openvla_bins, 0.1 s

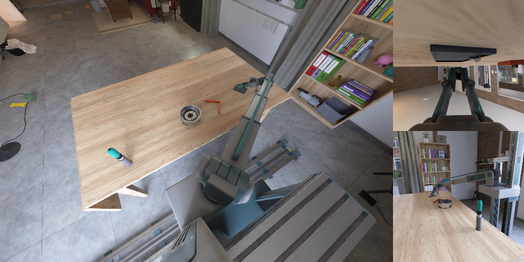R 397 -409 1189, -84 4 54, -28 82 -50, 10. Base. Camera 844, 0 -52 -85

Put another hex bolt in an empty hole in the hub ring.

117 132 117 124 134 125 0 128 128 128
